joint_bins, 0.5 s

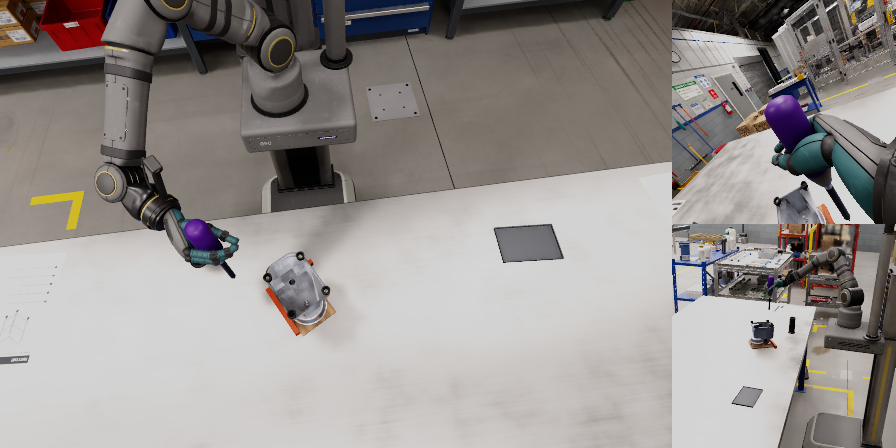R joints 54 37 26 96 73 67 -45, 532 -62 323, 4 96 -26, 100 -4 -2, 0, tips 13 38 103, 18 52 104, 3 43 104. Torso joints 580. Base. Camera 801 109 870, -46 0 -89, 9 100 -4

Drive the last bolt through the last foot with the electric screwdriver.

84 156 136 86 123 103 145 0 128 128 128 128 128 128 128 128 128 128 128 128 128
